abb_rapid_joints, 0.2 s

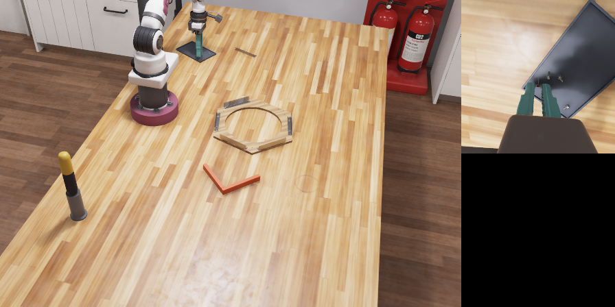R joints -84 46 98 -16 50 -108, 49 393 29, 3 -12 -99, -3 99 -12, 10. Camera 603 -1361 1107, -17 73 -66, 97 25 2
MoveAbsJ [-84.4,45.6,98.4,-16.4,50.2,-107.7], vmax, fine, tool0;
g_MoveTo 10.0;

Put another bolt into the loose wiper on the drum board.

MoveAbsJ [-83.5,46.9,98.8,-16.1,47.9,-107.6], vmax, fine, tool0;
